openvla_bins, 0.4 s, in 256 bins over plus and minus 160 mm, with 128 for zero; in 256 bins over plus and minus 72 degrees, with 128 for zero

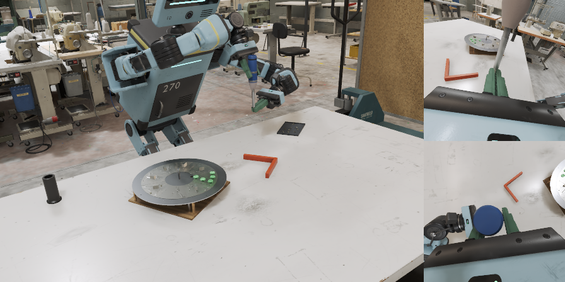R 159 -260 1455, 39 92 0, -74 31 -60, 34. L 175 -130 1520, -70 53 -48, -67 -25 70, 2. Base. Camera 645, -6 -92 -39

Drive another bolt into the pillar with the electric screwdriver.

128 128 130 128 128 128 0 128 128 128 128 128 128 0 128 128 128
